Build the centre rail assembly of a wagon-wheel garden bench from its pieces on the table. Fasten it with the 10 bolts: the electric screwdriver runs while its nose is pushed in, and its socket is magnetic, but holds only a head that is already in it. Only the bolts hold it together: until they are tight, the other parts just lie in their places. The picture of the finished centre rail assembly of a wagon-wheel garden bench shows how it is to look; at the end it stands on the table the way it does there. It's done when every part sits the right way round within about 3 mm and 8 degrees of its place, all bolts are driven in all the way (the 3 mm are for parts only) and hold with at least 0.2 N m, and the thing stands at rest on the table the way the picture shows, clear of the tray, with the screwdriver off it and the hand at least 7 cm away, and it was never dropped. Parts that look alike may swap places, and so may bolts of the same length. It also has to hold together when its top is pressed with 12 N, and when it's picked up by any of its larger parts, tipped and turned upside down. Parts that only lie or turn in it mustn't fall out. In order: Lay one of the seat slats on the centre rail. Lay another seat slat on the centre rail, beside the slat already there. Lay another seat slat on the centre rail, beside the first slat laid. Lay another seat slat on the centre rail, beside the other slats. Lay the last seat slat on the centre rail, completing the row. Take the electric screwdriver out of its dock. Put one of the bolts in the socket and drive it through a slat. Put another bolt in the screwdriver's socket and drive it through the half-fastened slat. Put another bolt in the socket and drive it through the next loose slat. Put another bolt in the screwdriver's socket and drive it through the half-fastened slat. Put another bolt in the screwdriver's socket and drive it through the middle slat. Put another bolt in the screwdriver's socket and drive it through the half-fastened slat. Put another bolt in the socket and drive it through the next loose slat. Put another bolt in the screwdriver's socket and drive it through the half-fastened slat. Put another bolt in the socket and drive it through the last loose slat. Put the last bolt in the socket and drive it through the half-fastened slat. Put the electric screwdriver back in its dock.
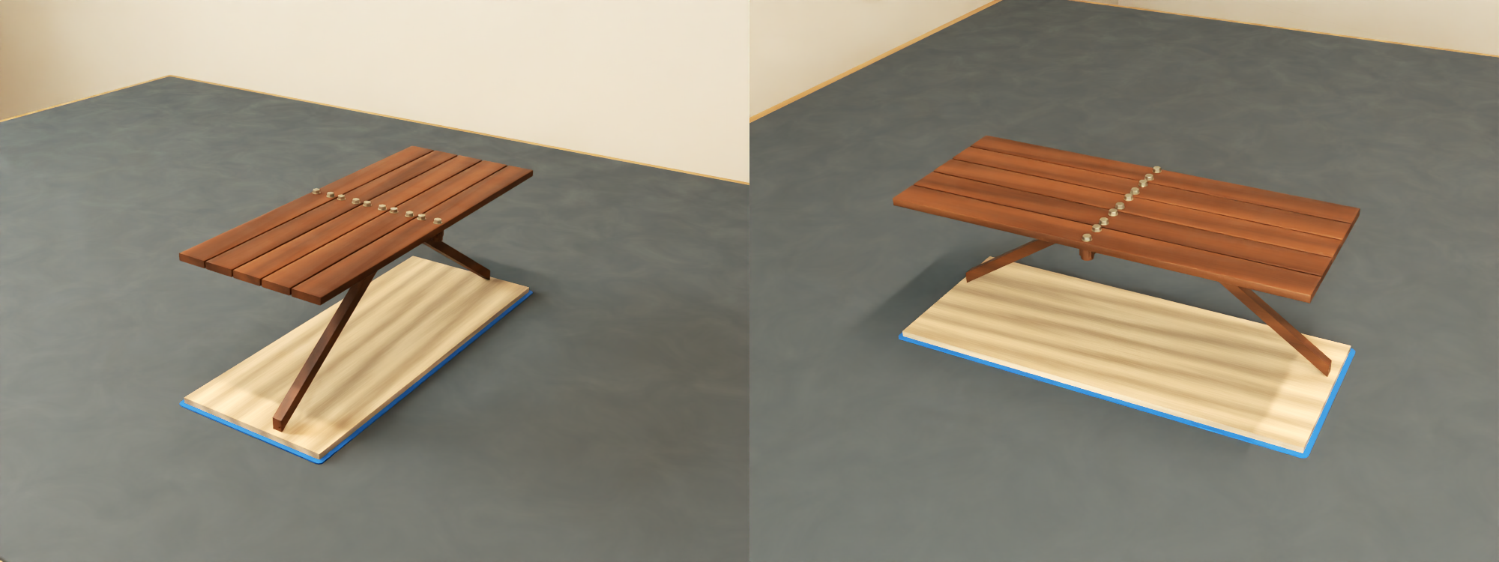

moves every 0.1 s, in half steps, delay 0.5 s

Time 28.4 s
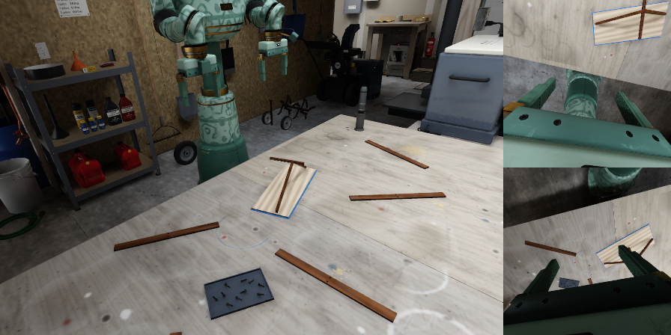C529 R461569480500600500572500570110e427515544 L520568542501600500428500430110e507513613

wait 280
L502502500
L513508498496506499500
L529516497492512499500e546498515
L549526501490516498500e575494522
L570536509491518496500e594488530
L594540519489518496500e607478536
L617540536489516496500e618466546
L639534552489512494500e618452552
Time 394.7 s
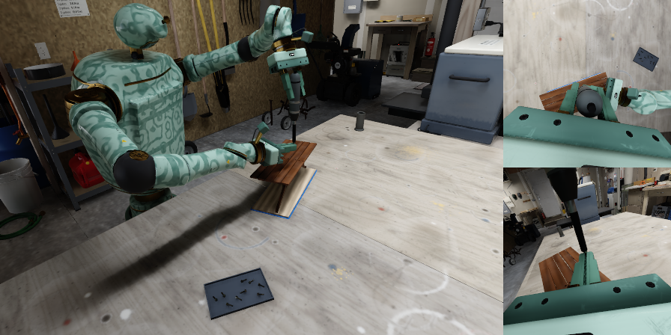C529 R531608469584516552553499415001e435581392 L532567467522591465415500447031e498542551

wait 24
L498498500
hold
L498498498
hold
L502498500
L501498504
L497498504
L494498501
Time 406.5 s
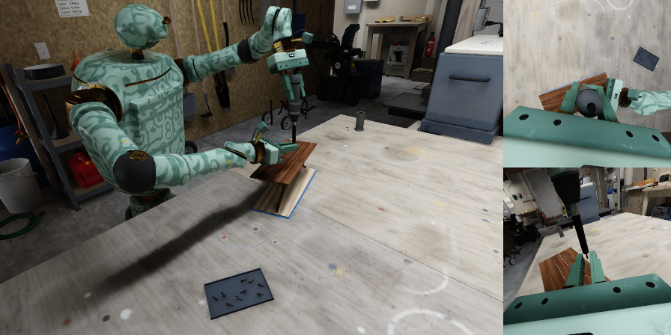C529 R531608470584516552553499415011e435581391 L532568467522591465415500447031e498543550

hold
hold
hold
hold
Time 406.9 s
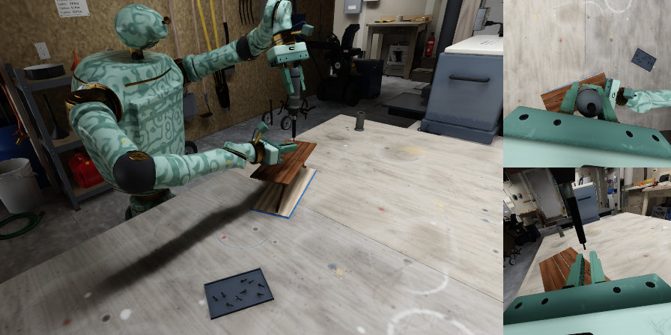C529 R531608470584516552553499415011e435581391 L532563467522591465415500447031e497540549

hold
hold
hold
hold
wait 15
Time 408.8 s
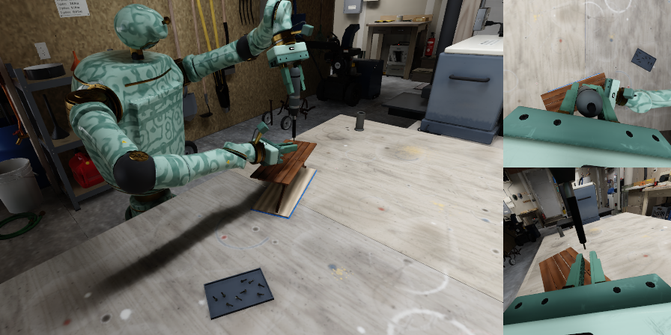C529 R531608470584516552553499415011e435581391 L532563467522591465415500447031e498540549

hold
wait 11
R498498500500500500503
R492500497499502506500 L501498504
R481500490496506513497 L505502507
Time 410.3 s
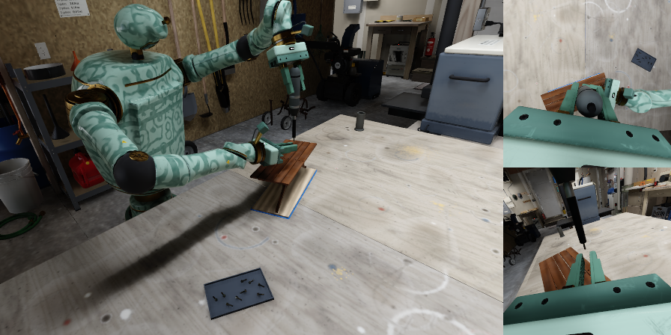C529 R531608470584516552553499415011e435581391 L532563467522591465415500447031e498540549

R473502481489512524500 L510512510
R469506472483520536497 L516522513
R481512468480524545500 L521528516
R501516474476526551495 L523532518
R517518483480524545500 L521530518
R526520491483522536500 L516528515
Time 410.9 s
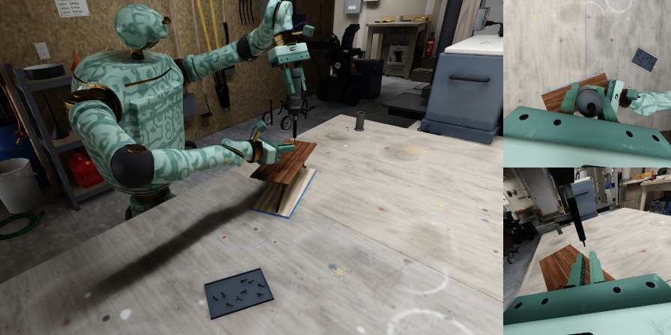C529 R529608468584523549550501413007e435577390 L533564468522591465415500447031e498541549

R525522498487516526500e537450574 L508528510
R520524502491510517500e528490546 L503528507e504520509
R512526502494504509500e519518520 L501522504
R508532503 L502522502
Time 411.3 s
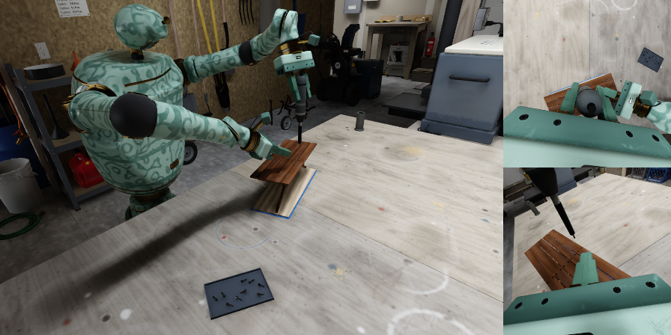C529 R526611462578554530534502406000e441550395 L538571471522591465415500447031e499545552

R506514503 L502506500
hold
R498498500
hold
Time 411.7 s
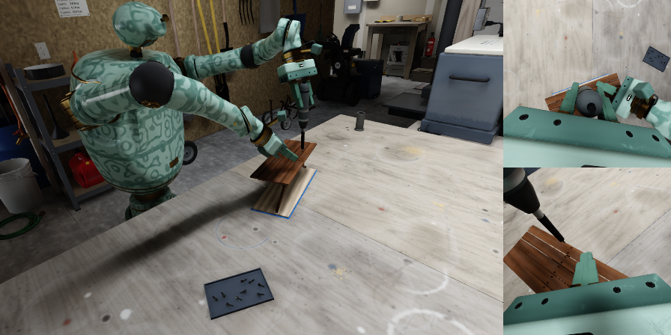C529 R531617462571569518525500403000e449539409 L540578473522591465415500447031e500549554

hold
hold
hold
hold
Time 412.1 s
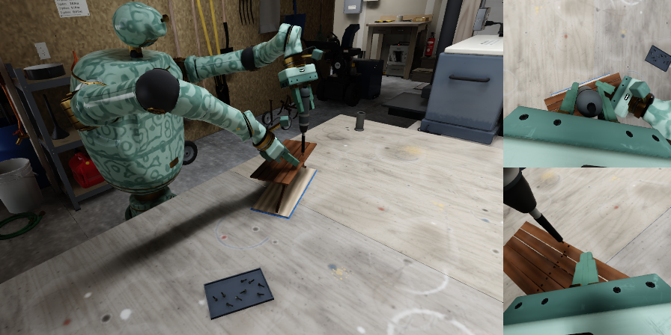C529 R532620462570569517525499403000e451542410 L541580473522591465415500447031e501551555

hold
hold
hold
hold
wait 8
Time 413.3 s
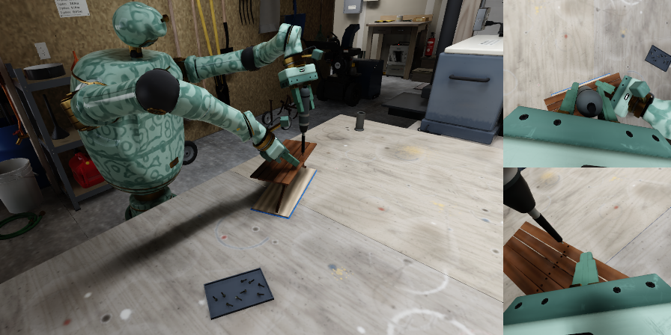C529 R532620462570569517525499403000e450543410 L541580473522591465415500447031e501551555

hold
hold
hold
hold
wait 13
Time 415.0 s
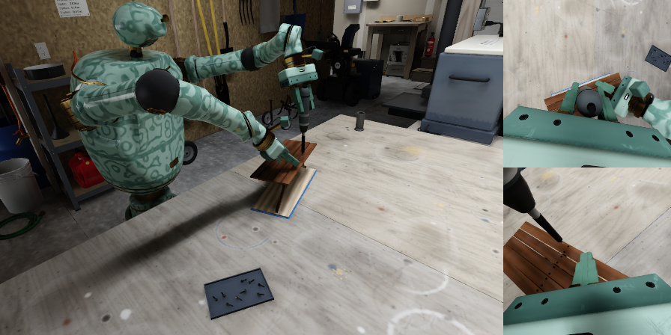C529 R532620462570569517525499403000e450543410 L541580473522591465415500447031e501551555

hold
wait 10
L498500500
L496508497
L497514495
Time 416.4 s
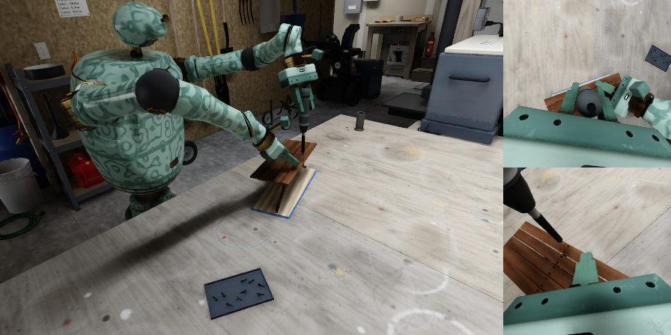C529 R532620462570569517525499403000e450543410 L541580473522591465415500447031e501551555

L499516496
L498512498
L498506500
L498502500
L500502498
L500502500
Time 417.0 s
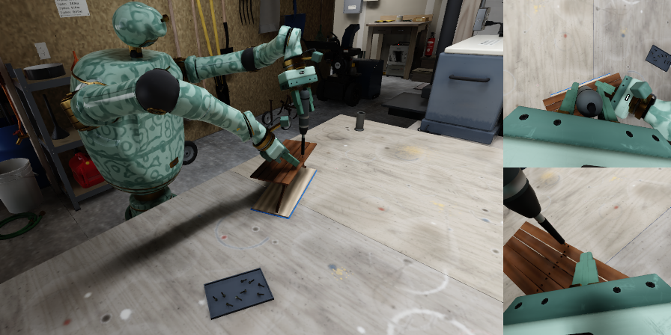C529 R532620462570569517525499403000e450543410 L540582472522591465415500447031e501552555

L497500506
hold
L496498499
L496500497
